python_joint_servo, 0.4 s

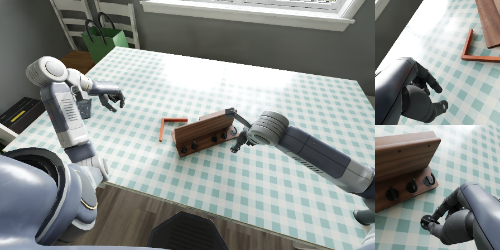R joints 39 66 -90 110 43 -89 89, 445 -92 91, -17 21 -96, 93 -29 -23, 0, tips 15 37 124, 16 55 126, 6 44 72, -10 40 63, -21 39 57. L joints 52 41 -11 95 47 -113 -45, 444 399 170, 0 0 -100, -86 50 0, 5, tips 15 -32 125, 16 -61 125, 6 -44 74, -10 -40 66, -22 -39 59. Torso joints 530. Base. Head 15 53. Camera 104 19 622, 58 16 -80, 26 -97 0
right.servo_j([0.685, 1.147, -1.572, 1.917, 0.755, -1.550, 1.552])
right.gripper.move(0.000)
right.move_thumb(0.015, 0.037, 0.124)
right.move_index(0.016, 0.055, 0.126)
right.move_middle(0.006, 0.044, 0.072)
right.move_ring(-0.010, 0.040, 0.063)
right.move_little(-0.021, 0.039, 0.057)
left.servo_j([0.903, 0.716, -0.189, 1.664, 0.821, -1.979, -0.779])
left.gripper.move(0.005)
left.move_thumb(0.015, -0.032, 0.125)
left.move_index(0.016, -0.061, 0.125)
left.move_middle(0.006, -0.044, 0.074)
left.move_ring(-0.010, -0.040, 0.066)
left.move_little(-0.022, -0.039, 0.059)
torso.move(0.530)
base.move(0.000, 0.000, 0.000)
head.move(0.263, 0.926)

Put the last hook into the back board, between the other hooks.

right.servo_j([0.233, 1.243, -1.446, 1.683, 0.828, -1.841, 2.133])
right.move_thumb(0.015, 0.038, 0.124)
right.move_index(0.017, 0.053, 0.125)
right.move_little(-0.021, 0.039, 0.058)
left.servo_j([0.904, 0.715, -0.188, 1.665, 0.822, -1.980, -0.779])
left.move_index(0.015, -0.061, 0.125)
